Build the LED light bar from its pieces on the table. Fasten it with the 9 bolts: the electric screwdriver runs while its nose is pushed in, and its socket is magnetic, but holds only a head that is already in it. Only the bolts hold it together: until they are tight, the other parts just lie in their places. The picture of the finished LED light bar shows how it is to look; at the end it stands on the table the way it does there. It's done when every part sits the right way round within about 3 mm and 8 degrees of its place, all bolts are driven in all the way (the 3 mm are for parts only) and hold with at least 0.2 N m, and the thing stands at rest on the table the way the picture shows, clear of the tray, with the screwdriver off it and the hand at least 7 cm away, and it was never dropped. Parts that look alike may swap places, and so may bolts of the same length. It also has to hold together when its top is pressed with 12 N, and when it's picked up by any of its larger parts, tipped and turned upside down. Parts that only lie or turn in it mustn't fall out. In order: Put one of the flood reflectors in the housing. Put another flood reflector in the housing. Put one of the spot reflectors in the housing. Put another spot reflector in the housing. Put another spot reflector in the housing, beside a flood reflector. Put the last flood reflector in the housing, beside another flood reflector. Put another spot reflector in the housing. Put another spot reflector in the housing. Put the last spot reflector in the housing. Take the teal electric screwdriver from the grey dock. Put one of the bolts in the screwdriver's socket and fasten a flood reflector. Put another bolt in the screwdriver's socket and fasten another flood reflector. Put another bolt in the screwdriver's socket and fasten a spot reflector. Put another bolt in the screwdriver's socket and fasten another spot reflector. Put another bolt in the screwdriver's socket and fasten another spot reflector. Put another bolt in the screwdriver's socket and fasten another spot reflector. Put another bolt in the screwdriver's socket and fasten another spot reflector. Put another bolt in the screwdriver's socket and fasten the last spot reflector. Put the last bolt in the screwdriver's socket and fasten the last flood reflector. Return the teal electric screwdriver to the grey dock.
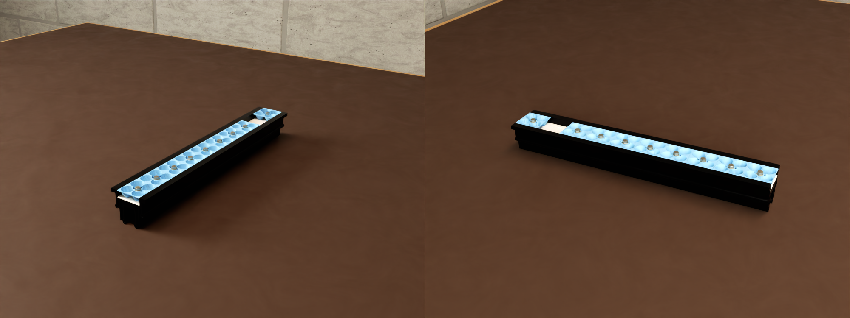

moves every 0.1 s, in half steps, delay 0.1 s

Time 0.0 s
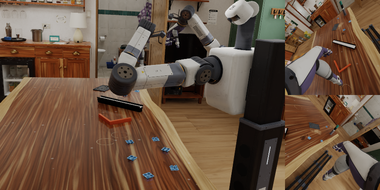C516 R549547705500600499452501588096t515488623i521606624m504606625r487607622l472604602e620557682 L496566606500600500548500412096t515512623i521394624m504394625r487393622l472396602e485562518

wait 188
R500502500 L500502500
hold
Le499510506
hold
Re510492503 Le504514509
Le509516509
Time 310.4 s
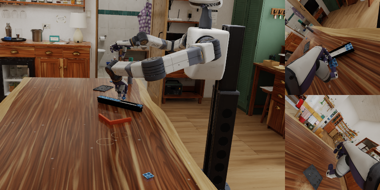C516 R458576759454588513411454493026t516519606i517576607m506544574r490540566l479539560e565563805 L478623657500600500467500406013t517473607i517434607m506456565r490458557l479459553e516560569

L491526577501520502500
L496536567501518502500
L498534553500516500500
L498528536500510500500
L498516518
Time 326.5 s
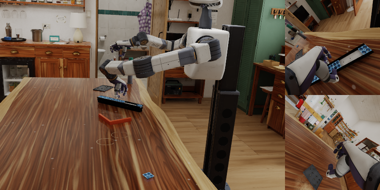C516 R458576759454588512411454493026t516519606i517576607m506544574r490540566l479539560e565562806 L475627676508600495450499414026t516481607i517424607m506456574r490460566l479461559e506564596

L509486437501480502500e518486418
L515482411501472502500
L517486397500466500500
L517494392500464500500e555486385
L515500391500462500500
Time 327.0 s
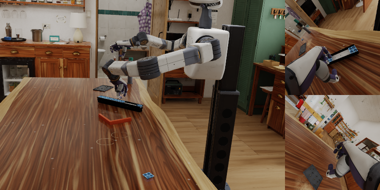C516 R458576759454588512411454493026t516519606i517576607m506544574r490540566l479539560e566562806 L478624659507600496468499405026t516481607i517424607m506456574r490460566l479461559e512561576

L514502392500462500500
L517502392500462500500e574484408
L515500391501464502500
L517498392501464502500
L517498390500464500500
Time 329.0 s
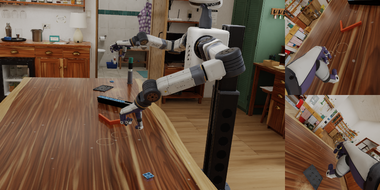C516 R458576759454588512411454493026t516519606i517576607m506544574r490540566l479539560e566562806 L495623542502600503587500451026t516481607i517424607m506456574r490460566l479461559e589541527

L522502389497464500500e528496502
L518502391498464501500
L518504391497462500500
L518504394497462500500
L517506397498464501500
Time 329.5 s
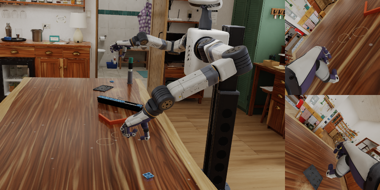C516 R458576759454588512411454493026t516519606i517576607m506544574r490540566l479539560e565563806 L500624516501600503598499479026t516481607i517424607m506456574r490460566l479461559e593540527

L515504394497462502500
L511502394497462500500
L509500393497462500500
L509502393497464500500
L512508400497466500500
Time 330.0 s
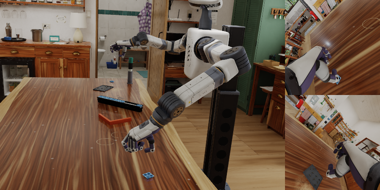C516 R458576759454588512411454493026t516519606i517576607m506544574r490540566l479539560e565563806 L504624486500600502599499516026t516481607i517424607m506456574r490460566l479461559e589542527

L513518412497470500500e461514501
L514530424497474500500
L511536433497478500500
L508532453497484500500
L504518470498490501500
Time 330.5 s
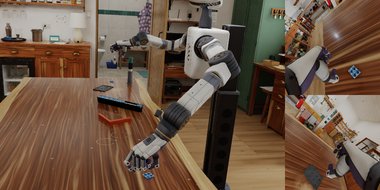C516 R458576759454588512411454493026t516519606i517576607m506544574r490540566l479539560e566562806 L507630467500600501593499538026t516481607i517424607m506456574r490460566l479461559e580547528

L502506486e487502502
hold
hold
L501502502499500498500
hold
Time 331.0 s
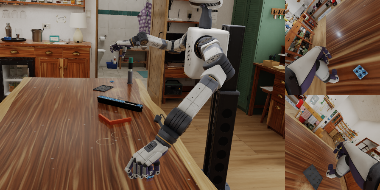C516 R458576759454588512411454493026t516519606i517576607m506544574r490540566l479539560e565562806 L508632463500600500591500542026t516481607i517424607m506456574r490460566l479461559e577549528

hold
hold
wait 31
L500496500500496500500
L504484502500490500500
L511472505500482500500
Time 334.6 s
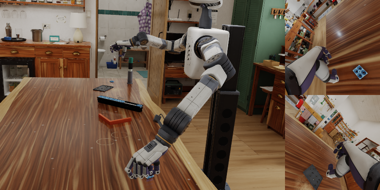C516 R458576759454588512411454493026t516519606i517576607m506544574r490540566l479539560e566562806 L508631463500600500590500544026t516481607i517424607m506456574r490460566l479461559e577548528

L520460508502470499500
L527452510502462499500
L540456508500456500500
L558472503498450501500
L572484501500444500500
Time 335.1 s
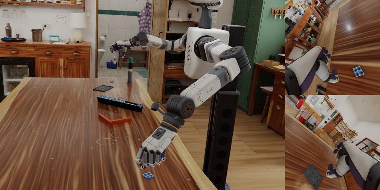C516 R458576759454588512411454493026t516519606i517576607m506544574r490540566l479539560e566562806 L515621465501600500573499569026t516481607i517424607m506456574r490460566l479461559e591541527

L577494504500436500500e555482508
L569500510500432500500
L542502517500430500500
L510500525500430500500
L472502537500430500500
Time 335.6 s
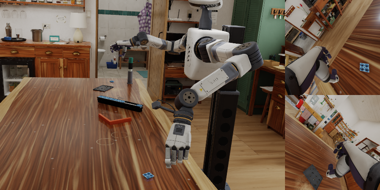C516 R458575759454588512411454493026t516519606i517576607m506544574r490540566l479539560e565563806 L530620469500600500517500599026t516481607i517424607m506456574r490460566l479461559e602537529

L448504544502430499500
L436512545502434499500
L437524542502440499500e400534498
L450540536502448499500
L466552529500456497500
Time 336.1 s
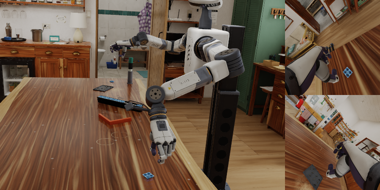C516 R457575759454588513411454493026t516519606i517576607m506544574r490540566l479539560e565563806 L518623478499600500466500594026t516481607i517424607m506456574r490460566l479461559e586543527

L477564523500462497500e427532511
L482568520500468500500
L488556511500480500500
L497546507500490500500
L500526500500496500500
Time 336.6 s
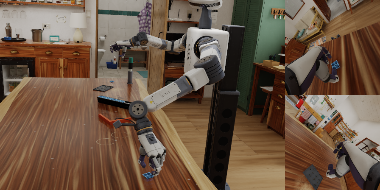C516 R457576759454588512411454493026t516519606i517576607m506544574r490540566l479539560e565563806 L513639483500600500442500581026t516481607i517424607m506456574r490460566l479461559e567552530

L502514499
L500506500
hold
hold
hold
hold
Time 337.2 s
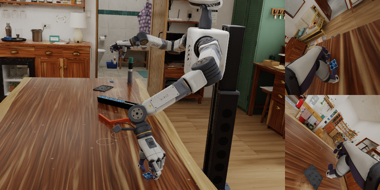C516 R458576759454588512411454493026t516519606i517576607m506544574r490540566l479539560e565563806 L513641483500600500441500581026t516481607i517424607m506456574r490460566l479461559e566553530

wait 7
L501504502
L501508502
L502510503
L501508502
L501508502
L501510502
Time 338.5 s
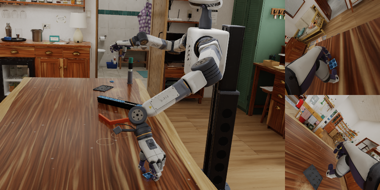C516 R458576759454588512411454493026t516519606i517576607m506544574r490540566l479539560e565563806 L514643483500600500441500581026t516481607i517424607m506456574r490460566l479461559e566553531

L502510499
L502508499
L500500500i499500501
hold
hold
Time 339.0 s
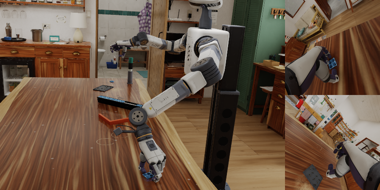C516 R458576759454588512411454493026t516519606i517576607m506544574r490540566l479539560e565563806 L514644484500600500441500581026t516481606i517424607m506456574r490460566l479461559e565554531

hold
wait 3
L500500497t500497500i500501500
Li500503499m500500499r500500499
L499498498t500495499i501505499m500500497r500500497l500500498
Lt500495498i501506498l501500497
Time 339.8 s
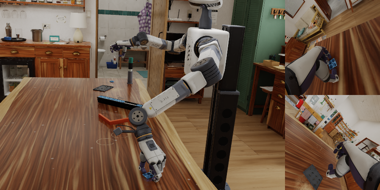C516 R458576759454588512411454493026t516519606i517576607m506544574r490540566l479539560e565563806 L514644483500600500441500581023t516480607i516426607m506456574r490460566l479461559e565554531

Lt500496499m500500497r500500497
Lt500496499i500504499m500500497r500500497l501499497
Lt501496500i501504500m500500497r500500497
Lt501496500m500500497r500500497l500500498
Lt501496500i501504500m500500497r500500497l500500498
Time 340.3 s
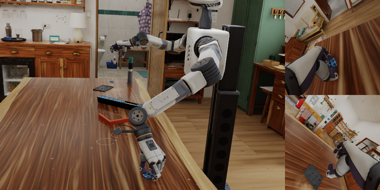C516 R458576759454588512411454493026t516519606i517576607m506544574r490540566l479539560e565563806 L514643483500600500441500581014t517474605i518433606m506456569r490460561l479460555e566554531

Lt501497500i500502500m500500497l500500498
Lr500499499l500499499
Lt500498499r500498500
Lm500500501
Ll500500501
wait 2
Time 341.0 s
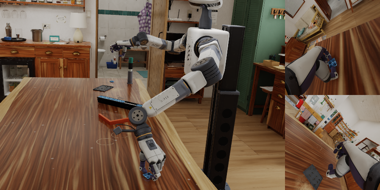C516 R458576759454588512411454493026t516519606i517576607m506544574r490540566l479539560e565563806 L514643483500600500441500581014t517473606i517433607m506456567r490458559l479459554e566554531

hold
Lr500500501
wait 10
Li500503499
hold
hold
hold
hold
hold
hold
L500500500
L501496502r499500499
L500482507t500498500i501504500m500500499l500500499
L497466517500502500500t500497500
L494444533500506500500r500500499
